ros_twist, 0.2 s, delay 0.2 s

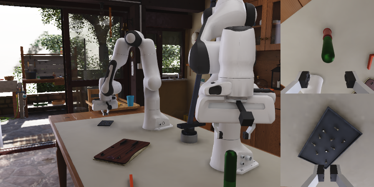R 330 -623 79, 0 0 -100, 100 7 0, 9. L 367 681 285, 1 0 -100, 87 -50 1, 58. Camera 863 1145 487, -42 -90 -14, -90 43 -1

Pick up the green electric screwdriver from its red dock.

right_twist: {linear: {x: 0.003, y: -0.008, z: -0.013}, angular: {x: -0.04, y: -0.02, z: 0.71}}
right_gripper: {position: 0.010}
left_twist: {linear: {x: 0.000, y: 0.000, z: 0.000}, angular: {x: 0.00, y: 0.00, z: 0.00}}
left_gripper: {position: 0.058}
